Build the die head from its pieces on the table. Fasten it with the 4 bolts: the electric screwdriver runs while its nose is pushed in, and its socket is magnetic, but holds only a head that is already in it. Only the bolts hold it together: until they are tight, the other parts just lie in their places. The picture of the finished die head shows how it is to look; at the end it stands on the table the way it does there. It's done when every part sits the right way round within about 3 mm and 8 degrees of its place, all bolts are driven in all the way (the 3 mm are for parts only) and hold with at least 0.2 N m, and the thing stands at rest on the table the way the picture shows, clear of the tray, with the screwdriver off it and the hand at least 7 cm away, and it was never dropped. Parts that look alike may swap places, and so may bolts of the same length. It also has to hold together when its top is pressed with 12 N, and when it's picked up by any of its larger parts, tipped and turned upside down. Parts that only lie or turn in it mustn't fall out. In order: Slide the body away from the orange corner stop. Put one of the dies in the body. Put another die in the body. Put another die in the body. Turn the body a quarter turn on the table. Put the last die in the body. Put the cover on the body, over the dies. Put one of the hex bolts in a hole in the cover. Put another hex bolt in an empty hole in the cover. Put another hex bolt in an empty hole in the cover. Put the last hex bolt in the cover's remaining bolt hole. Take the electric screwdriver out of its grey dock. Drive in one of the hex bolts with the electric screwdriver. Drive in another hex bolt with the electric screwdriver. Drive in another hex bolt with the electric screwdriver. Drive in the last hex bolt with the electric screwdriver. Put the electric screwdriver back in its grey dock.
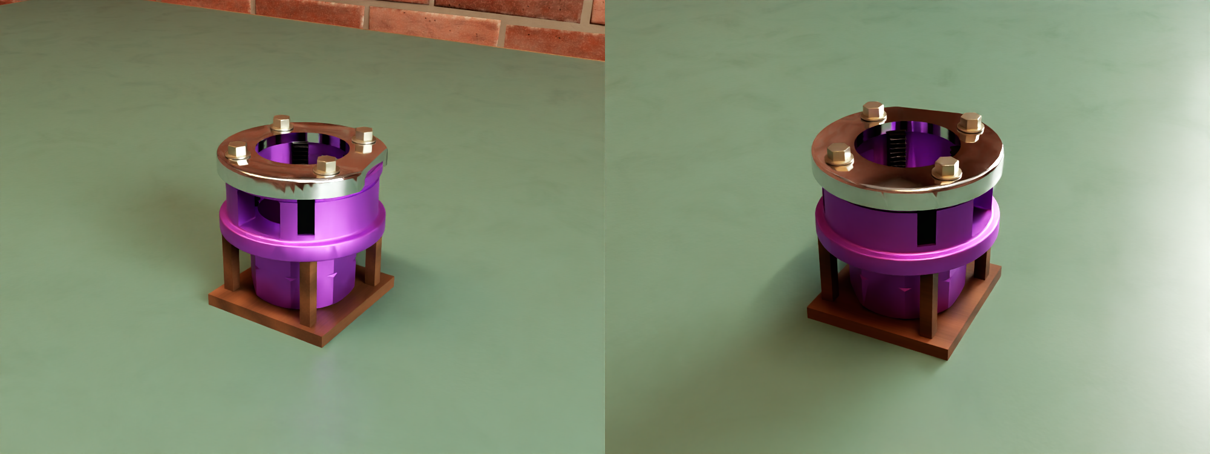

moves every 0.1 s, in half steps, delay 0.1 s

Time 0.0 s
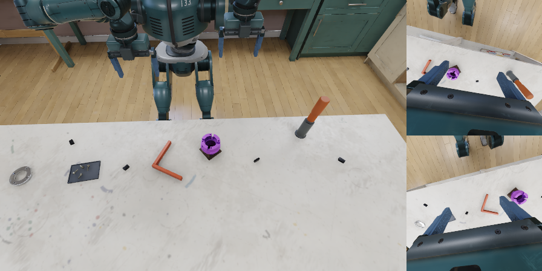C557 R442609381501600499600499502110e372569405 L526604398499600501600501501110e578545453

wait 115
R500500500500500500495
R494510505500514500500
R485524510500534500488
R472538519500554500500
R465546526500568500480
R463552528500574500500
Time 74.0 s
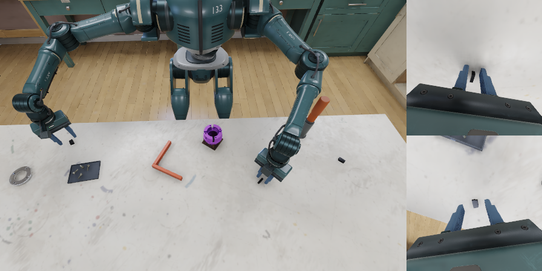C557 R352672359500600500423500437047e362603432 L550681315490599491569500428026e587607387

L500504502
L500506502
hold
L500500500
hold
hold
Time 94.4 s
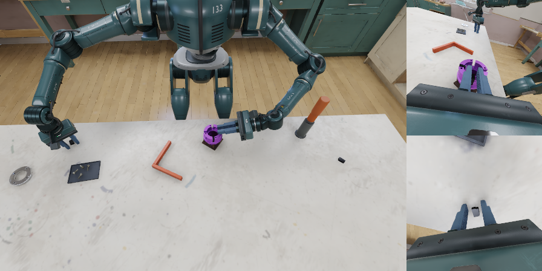C557 R352681358493599508421499438030e364607426 L509661360403525498499501600013e608631418

hold
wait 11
R500500500500500500470
hold
hold
hold
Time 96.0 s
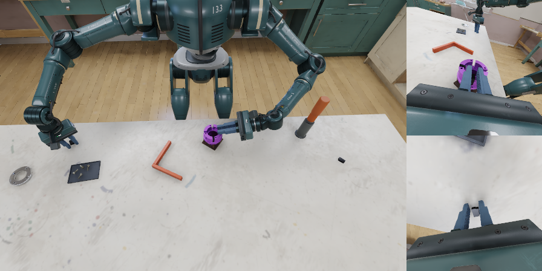C557 R352681358493599508421500438017e364607426 L509662360403525498499501600013e608631418

hold
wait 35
R502482500500500498500 L500482500502500496500
R502456500500498496500 L500460500503500490505
R504428500499494494500 L516442502506498477500
R506410497499490492500 L539436506510496463508
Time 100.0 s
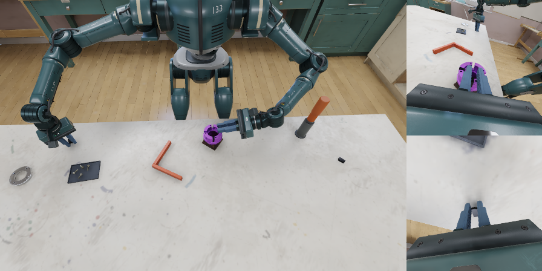C557 R353677358494600508422500438015e364606427 L509657360404528499499500600017e609628417

R528414499501484488500 L565440509511494455500
R561430504500480482500 L584448511511494453507
R587456509498478480500 L590454511511492453500
R604482511498478480500 L587454507511492453507
R610496511498478480500 L587454509511492453500
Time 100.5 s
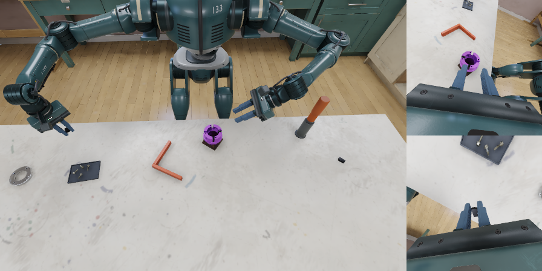C557 R368657359507600506435510425015e362601431 L529640363426567498490492599036e619603420

R610500511498478478500 L590456511511490451507
R608500513496478478500 L592456512509490451500
R604502513494478481500 L594454514507490451507
R602504511494480481500 L594452512507490453500
R603502507494480479500 L592452510507490455505e498466498
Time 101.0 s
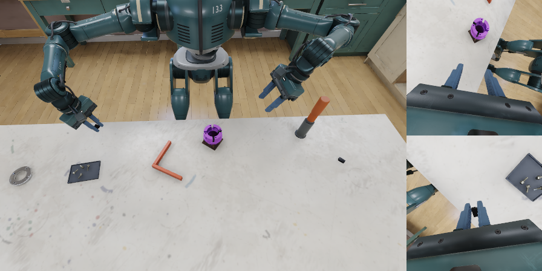C557 R394657362522597506452516414015e362602431 L552629366459591498477491597053e621595422

R605500507492480479500e506506485 L581456508506490459500
R609498507492482477500 L569460509504492463500
R611496508491484475500 L553468506503494472500
R611494506491484475500 L538478502502496478500
R609492509491486473500 L524486501501498486500
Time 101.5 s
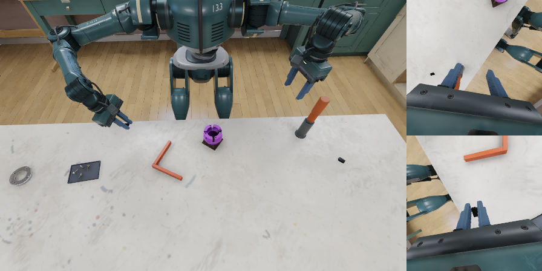C557 R423657364541591505472517406015e364605427 L572617368493600500466498594058e621587422

R608494511491488471500e510516479 L510496501501498494505
R610498511491490469500
R609498509489490471500
R608496511489490471500 L498500500500502500497
R604494511489490471500 L498500500
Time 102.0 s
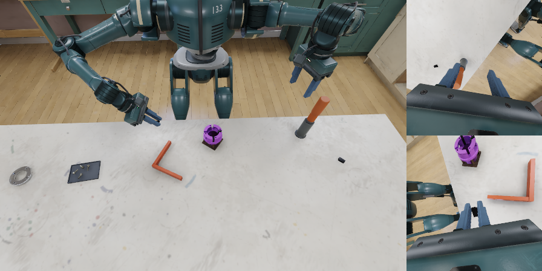C557 R454655367563578503488514402015e368611420 L576615368500600500465500594063e620587421

R601492507487492471500
R599492508487492471500
R591494508489494475500e531532471
R581496506490494479500
R565498503490496483500
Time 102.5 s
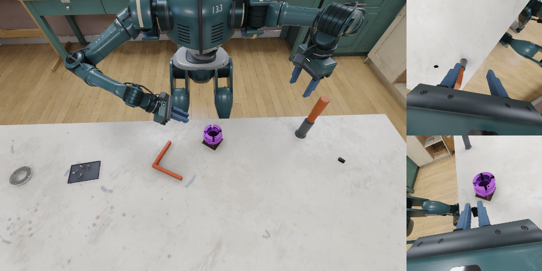C557 R484653370582557501499504400015e377623410 L575616368500600500465500594060e620587421

R548500501495498486500
R528498501497498492500
hold
R500500500
hold
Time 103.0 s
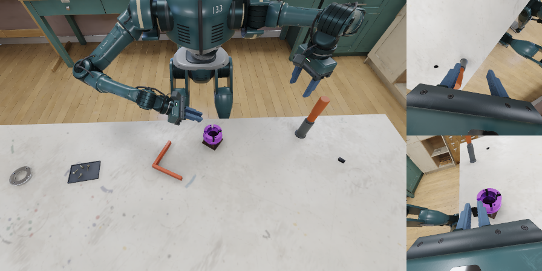C557 R493653370586550501501500400015e381626408 L575615368500600500465500594060e620587421

hold
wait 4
R512500497498500502500
R533502490499500506500
R549502485501500510500
R555500484501500512500
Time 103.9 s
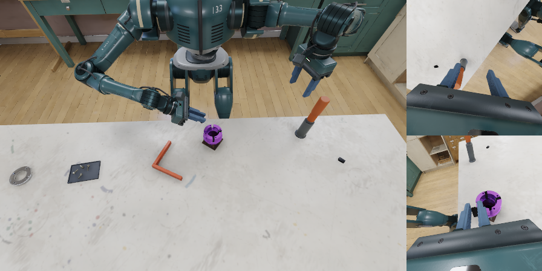C557 R497653369585553501502500400015e384626405 L575615368500600500465500594060e620587421

R551502487499500510500
R539512492499500508500
R524514496
R510508499 L500500500
R502502500
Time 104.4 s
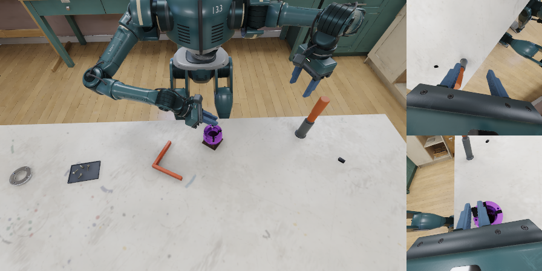C557 R508655366581559501502500400015e395627396 L575615368500600500465500594060e620587421

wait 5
R498504502
R496508502
R498510502
R500508500502502500500
R502506500504502500500
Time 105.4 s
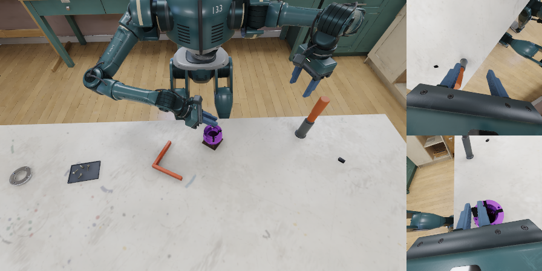C557 R507657366581559501502500400015e394627396 L575615368500600500465500594060e620587421

R502504500504502498500
R502502500503502492500
R502500498503502488500
R502498498502502484500
R500498498502500478500
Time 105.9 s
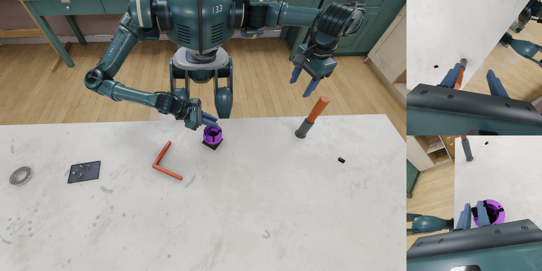C557 R508658366584554502500503400015e394630398 L575615368500600500465500594060e620587421

R498498498501500474500
R498500498503502474500
R496500500503502474500
R496500500503500474500
R494502499503500474500
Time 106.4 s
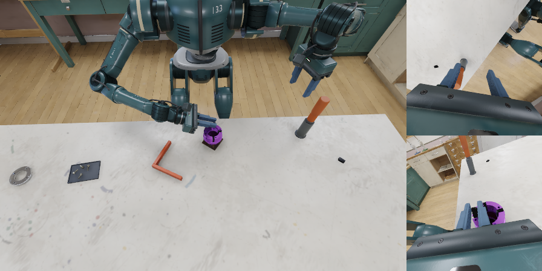C557 R507657366595532502500506400015e393641408 L575616368500600500465500594060e620587421

R494504499503500476500
R496506498502500480500
R496506498501500486500
R496508500501500492500
R498512500
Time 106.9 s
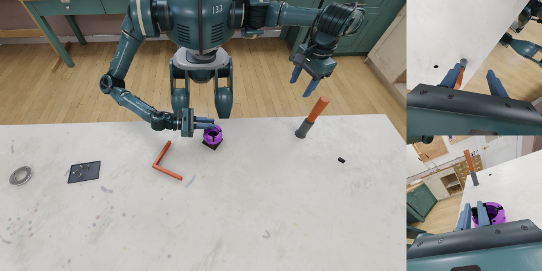C557 R505658365599513502501508400015e396649416 L575615368500600500465500594060e620587421

R498514500500500500500
R500514500500500500500
R500510502
R500506502
hold
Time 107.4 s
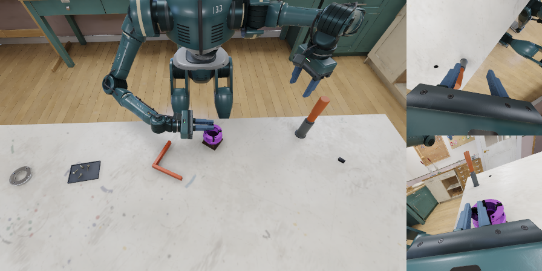C557 R505660365599511502501508400015e396650417 L575616368500600500465500594060e620587421

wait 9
R502500502
hold
hold
hold
hold
hold
hold
hold
hold
R500500504
hold
